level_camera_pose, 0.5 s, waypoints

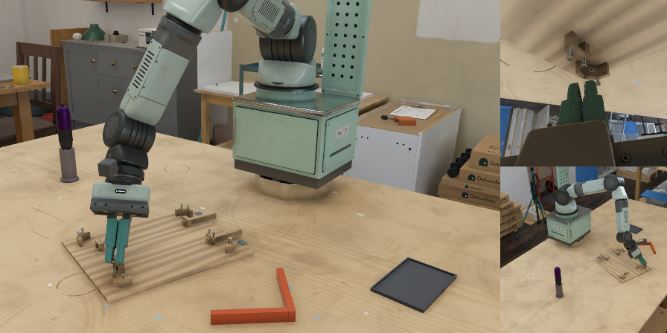R -220 429 763, -2 81 -59, 99 9 8, 6. Camera 485, 1 33 95, 100 -2 0
R445607441498581441599509508006

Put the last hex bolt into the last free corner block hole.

R445608441496581441599509506000
